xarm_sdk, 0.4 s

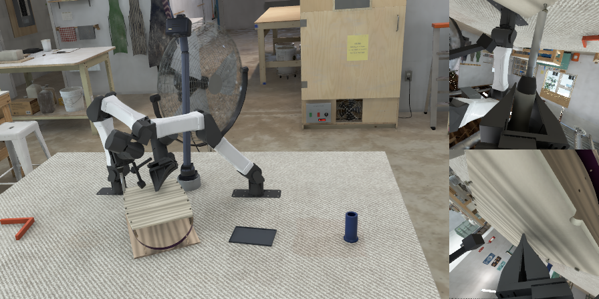R 273 -41 128, 66 31 -68, -74 16 -65, 0. L 273 -182 231, -59 -76 -27, 79 -62 0, 29. Camera 1657 535 852, -91 -20 -37, -18 98 -8
right.set_servo_cartesian([272.6, -41.2, 128.3, -136.2, 19.9, -84.4])
right.set_gripper_position(0)
left.set_servo_cartesian([272.8, -181.6, 231.4, -179.4, 74.2, 52.5])
left.set_gripper_position(334)

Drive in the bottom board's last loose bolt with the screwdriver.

right.set_servo_cartesian([272.5, -41.3, 128.3, -136.2, 19.9, -84.4])
left.set_servo_cartesian([274.0, -181.2, 228.2, -180.1, 74.2, 52.1])
left.set_gripper_position(220)
